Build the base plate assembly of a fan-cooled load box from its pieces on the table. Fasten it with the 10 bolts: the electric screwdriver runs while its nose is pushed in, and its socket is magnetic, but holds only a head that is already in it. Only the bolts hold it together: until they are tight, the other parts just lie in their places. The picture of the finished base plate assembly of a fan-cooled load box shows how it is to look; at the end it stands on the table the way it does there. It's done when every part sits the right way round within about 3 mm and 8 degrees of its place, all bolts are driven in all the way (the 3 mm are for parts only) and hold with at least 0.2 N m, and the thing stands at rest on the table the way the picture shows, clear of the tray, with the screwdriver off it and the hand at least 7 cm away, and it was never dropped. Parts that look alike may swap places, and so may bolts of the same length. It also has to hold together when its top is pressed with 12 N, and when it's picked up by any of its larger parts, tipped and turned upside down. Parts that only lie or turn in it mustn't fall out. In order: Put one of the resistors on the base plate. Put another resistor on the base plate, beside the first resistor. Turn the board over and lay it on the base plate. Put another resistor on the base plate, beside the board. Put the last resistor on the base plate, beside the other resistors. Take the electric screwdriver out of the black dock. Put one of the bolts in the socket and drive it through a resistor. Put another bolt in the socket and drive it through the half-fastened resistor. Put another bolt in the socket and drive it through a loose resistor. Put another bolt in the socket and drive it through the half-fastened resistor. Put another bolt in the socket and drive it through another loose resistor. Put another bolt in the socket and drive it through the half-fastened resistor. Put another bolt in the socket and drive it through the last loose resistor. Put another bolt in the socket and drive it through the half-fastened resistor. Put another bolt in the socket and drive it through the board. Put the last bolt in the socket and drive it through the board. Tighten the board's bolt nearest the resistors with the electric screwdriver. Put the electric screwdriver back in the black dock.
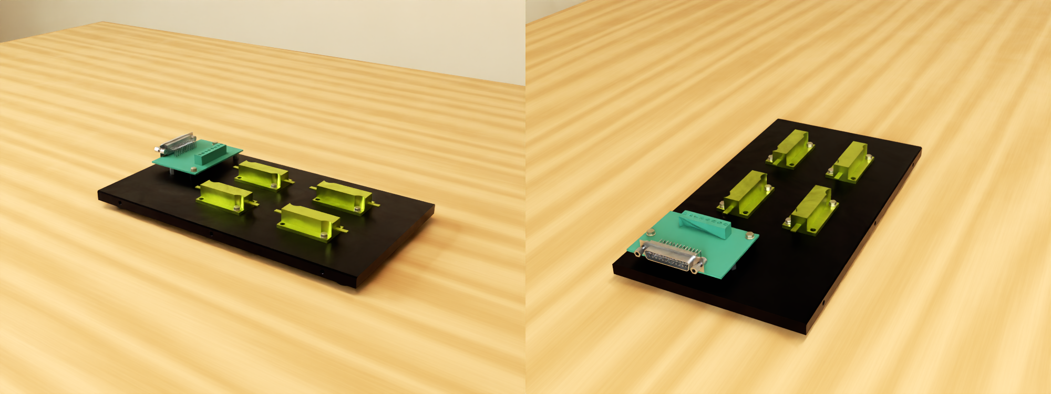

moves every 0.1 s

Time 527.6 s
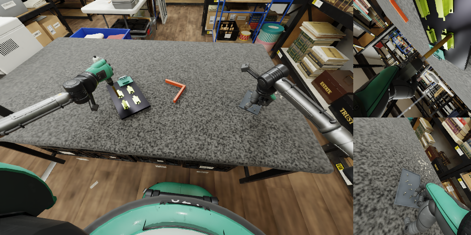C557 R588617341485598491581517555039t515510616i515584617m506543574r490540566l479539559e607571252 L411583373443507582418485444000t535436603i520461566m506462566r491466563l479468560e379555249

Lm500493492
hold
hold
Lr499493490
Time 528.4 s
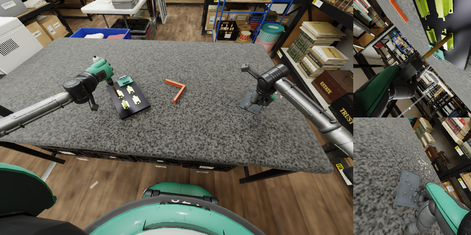C557 R588617341485598491581517556039t515510616i515584617m506543574r490540566l479539559e607571252 L411583373443508582418485444000t535436603i520461566m506462566r491466563l479468560e379555249

hold
hold
hold
hold
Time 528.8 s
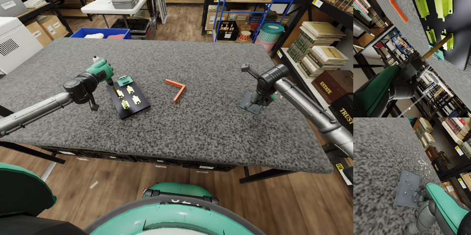C557 R588617341485598491581517556039t515510616i515584617m506543574r490540566l479539559e607571252 L411583373443508582418485444000t535436603i520461566m505462566r491466563l478469560e379555249

hold
Lm500493492
L499505500l500492488
hold
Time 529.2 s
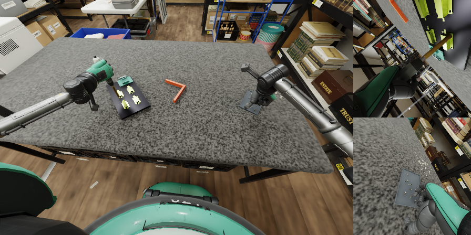C557 R588617341485598491581517556039t515510616i515584617m506543574r490540566l479539559e607571252 L411583373443508582418485444000t535436603i520461566m505462566r491466563l479468560e379555249

L500505500
L500505500
Lm501493492
L499506500
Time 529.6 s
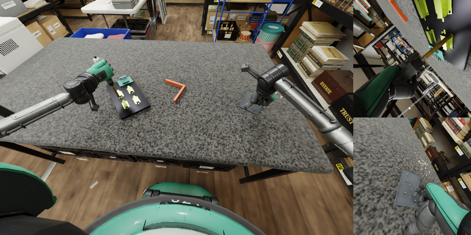C557 R588617341485598491581517556039t515510616i515584617m506543574r490540566l479539559e607571252 L411583373443508582418485444000t535436603i520461566m506462566r491466563l479468560e379556249

hold
L500505500
L500505500
hold
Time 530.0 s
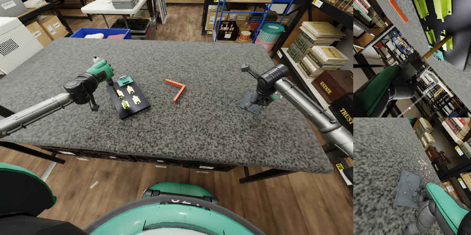C557 R588617341485598491581517556039t515510616i515584617m506543574r490540566l479539559e607571252 L411584373443508582418485444000t535436603i520461566m506462566r491467563l479468560e379556249

Lm500493492
hold
L500506500
hold
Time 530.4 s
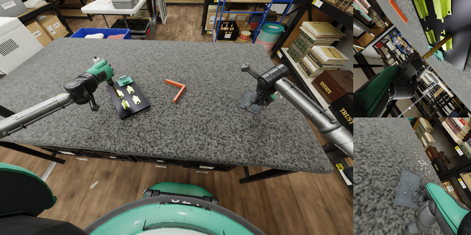C557 R588617341485598491581517556039t515510616i515584617m506543574r490540566l479539559e607571252 L411584373443508582418485444000t535436603i520461566m506462566r491466563l479468560e379556249

hold
hold
hold
hold
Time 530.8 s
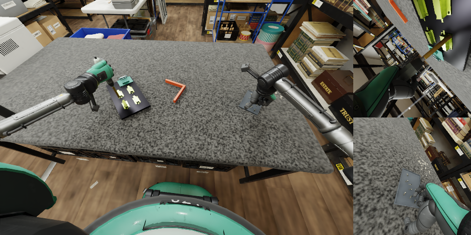C557 R588617341485598491581517556039t515510616i515584617m506543574r490540566l479539559e607571252 L411584373443508582418485444000t535436603i520461566m506462566r491466563l479468560e379556249

Lm499493492
hold
L500506500
hold
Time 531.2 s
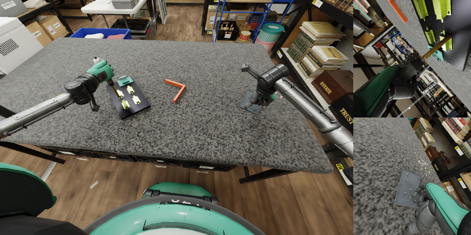C557 R588617341485598491581517556039t515510616i515584617m506543574r490540566l479539559e607571252 L411584373442508581419485444000t535436603i520461566m505462566r491467562l479469560e379556249

Lm500493492l499492489
hold
hold
hold
